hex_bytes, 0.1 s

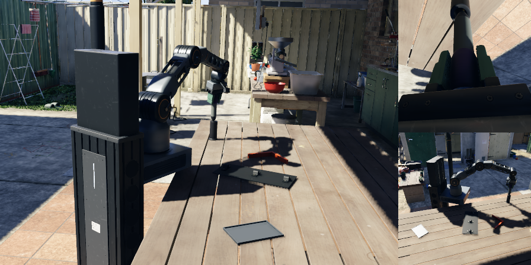R 87 362 2090, -13 97 18, -78 1 -62, 34. Base. Camera 571, 1 25 97, 100 -3 0

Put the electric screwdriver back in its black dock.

80B7FC837800800800FFF800800800
